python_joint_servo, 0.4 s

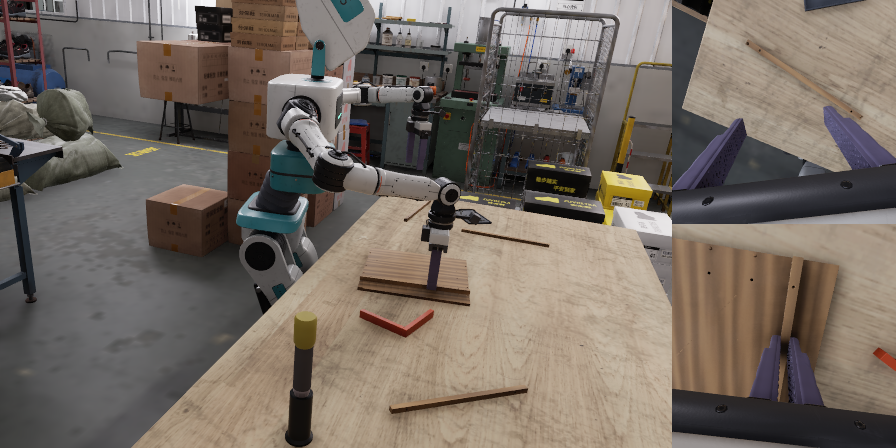R joints 62 65 -74 89 -101 81 28, 463 -413 30, 0 0 -100, -8 -100 0, 10. L joints 83 67 -76 110 90 -98 63, 421 331 178, 0 0 -100, 34 -94 0, 100. Torso joints 340. Base. Camera 295 -1782 678, -7 94 -35, 99 10 7
right.servo_j([1.086, 1.133, -1.286, 1.559, -1.770, 1.409, 0.497])
right.gripper.move(0.010)
left.servo_j([1.455, 1.162, -1.328, 1.915, 1.578, -1.716, 1.099])
left.gripper.move(0.100)
torso.move(0.340)
base.move(0.000, 0.000, 0.000)

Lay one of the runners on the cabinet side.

right.servo_j([1.079, 1.127, -1.289, 1.551, -1.774, 1.400, 0.495])
right.gripper.move(0.000)
